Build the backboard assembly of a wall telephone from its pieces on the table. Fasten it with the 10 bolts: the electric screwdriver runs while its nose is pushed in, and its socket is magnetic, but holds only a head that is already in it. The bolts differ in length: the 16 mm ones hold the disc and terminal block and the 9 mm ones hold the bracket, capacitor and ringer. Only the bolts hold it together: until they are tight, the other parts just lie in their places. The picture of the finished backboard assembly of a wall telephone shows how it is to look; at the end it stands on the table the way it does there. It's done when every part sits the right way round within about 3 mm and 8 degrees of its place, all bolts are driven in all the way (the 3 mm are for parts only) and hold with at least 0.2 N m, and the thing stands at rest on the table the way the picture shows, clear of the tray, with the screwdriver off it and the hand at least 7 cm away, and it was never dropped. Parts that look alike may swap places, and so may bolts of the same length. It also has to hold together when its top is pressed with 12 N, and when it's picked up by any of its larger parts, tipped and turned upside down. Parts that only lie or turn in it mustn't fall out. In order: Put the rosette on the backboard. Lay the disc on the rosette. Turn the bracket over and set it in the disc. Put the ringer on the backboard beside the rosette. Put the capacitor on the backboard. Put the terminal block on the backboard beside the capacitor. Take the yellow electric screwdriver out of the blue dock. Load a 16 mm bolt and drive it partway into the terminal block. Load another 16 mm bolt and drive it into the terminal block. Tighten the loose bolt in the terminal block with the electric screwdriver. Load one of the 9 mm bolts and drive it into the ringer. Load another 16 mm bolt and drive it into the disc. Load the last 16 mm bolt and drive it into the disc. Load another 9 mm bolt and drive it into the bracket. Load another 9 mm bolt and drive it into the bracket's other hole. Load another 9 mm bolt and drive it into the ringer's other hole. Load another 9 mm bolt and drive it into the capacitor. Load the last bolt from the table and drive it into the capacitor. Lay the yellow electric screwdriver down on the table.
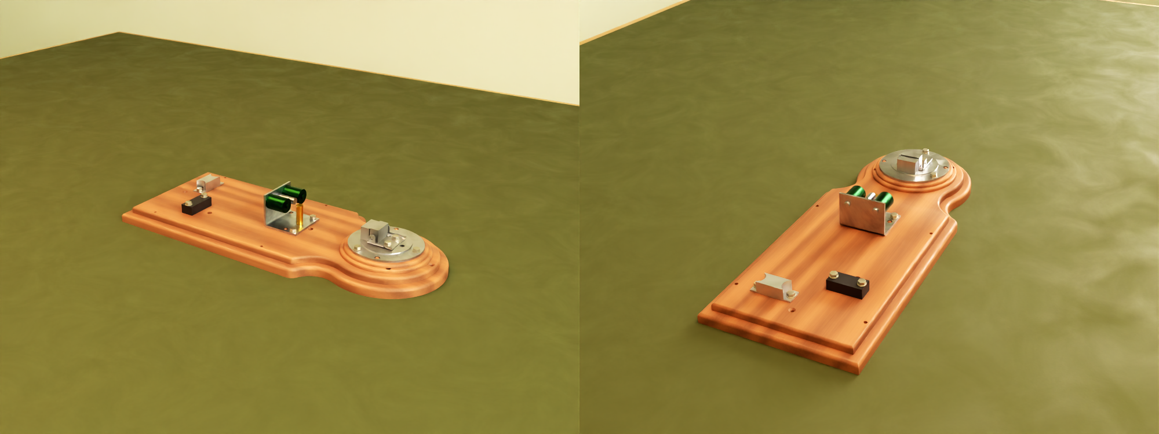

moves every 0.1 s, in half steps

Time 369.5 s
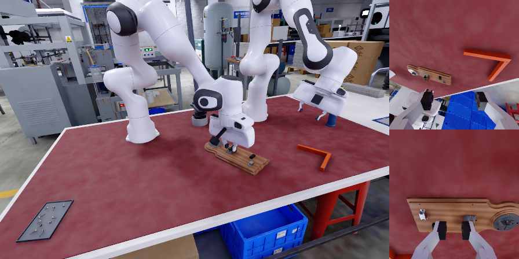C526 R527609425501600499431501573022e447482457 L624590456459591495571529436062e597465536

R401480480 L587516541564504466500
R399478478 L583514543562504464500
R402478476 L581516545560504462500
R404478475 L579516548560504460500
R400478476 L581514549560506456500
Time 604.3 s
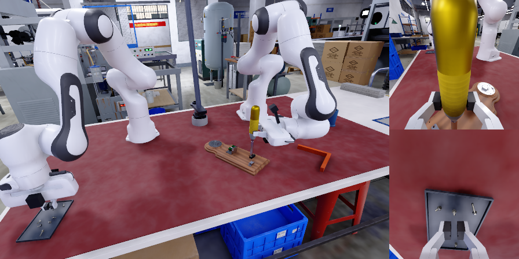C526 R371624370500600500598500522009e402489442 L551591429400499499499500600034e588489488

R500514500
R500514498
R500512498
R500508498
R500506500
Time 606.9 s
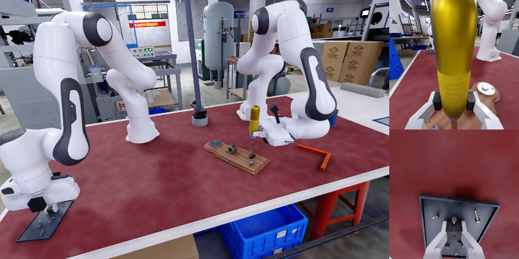C526 R371628370500600500598500521002e402491440 L551591429400499499499500600034e588489488

R500482500
R500478500500500500509
R500478500
R500484500500500500509
R500492500
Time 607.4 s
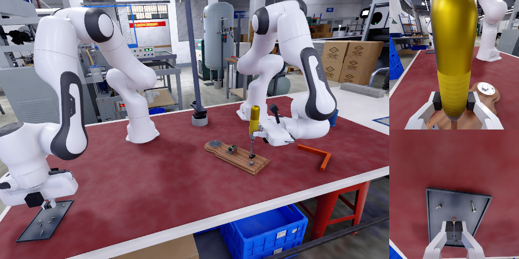C526 R371623370500600500598500521003e403488442 L551591429400499499499500600034e588489488

hold
hold
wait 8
R504500502500502498500
R516498507502506494500
R531494512503512490500
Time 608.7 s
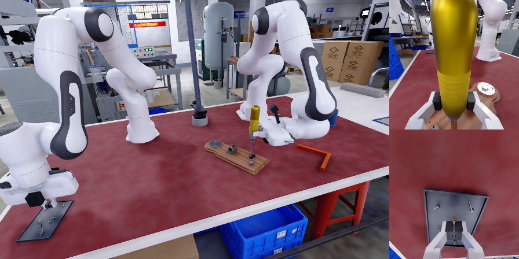C526 R372623370501600500598499520003e403488443 L551591429400499499499500600034e588489488

R551492519507518484500
R570492526511524475500
R588490533516532467500
R596488536518536465500 L500494500
R600486536520534465500 L498486498
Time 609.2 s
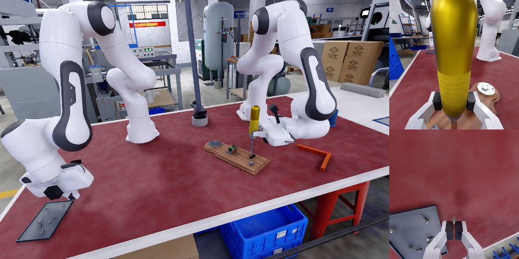C526 R392620378526596507597475493003e404483448 L551591429400499499499500600034e588489488

R598488534524532467500 L488476497
R600486534526532464500 L470466494
R604486538528532464500 L449462489
R602486538532532466500 L429464484
R602486538534530466500 L413470481
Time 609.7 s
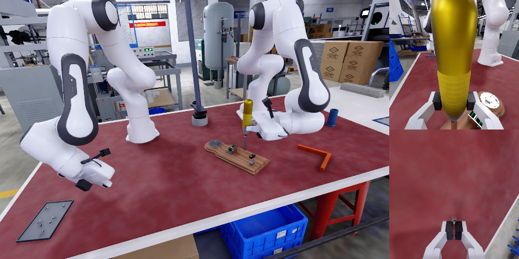C526 R416617387553583515580455461003e405481450 L544584427400499499499500600034e586485493

R598486536534526468500 L401472482e463490518
R596484536534524470500 L399470482
R600482540536524470500 L399470480
R605482542540522468500 L401472478
R605484542542520468500e495516482 L403476478
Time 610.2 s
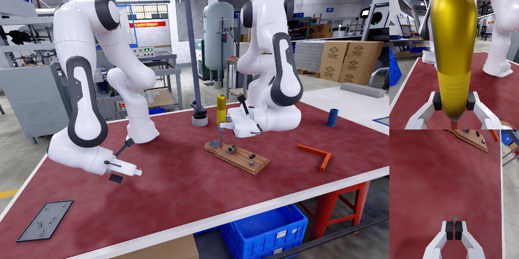C526 R445613398580556523552457426003e407482449 L515576421400499500500500600034e577483496

R602484540542518470500 L405478477
R596484538542516471500 L407478477
R592484537542512471500 L413478479
R594484537544510469500 L425484482
R596484534544508471500 L443492485
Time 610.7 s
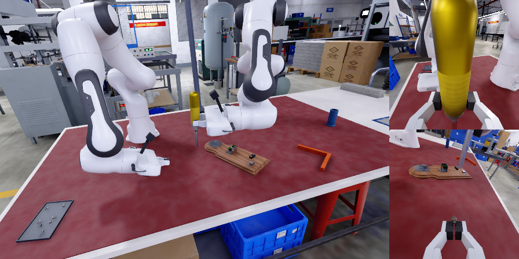C526 R470608408593523527532479407003e407488442 L492570416400499500500500600034e570486496

R584486531541506476500 L459500490e478510497
R566490524531504480500 L474502494
R545494517521502485500 L484504495
R529496512513500489500 L494504496
R512498505
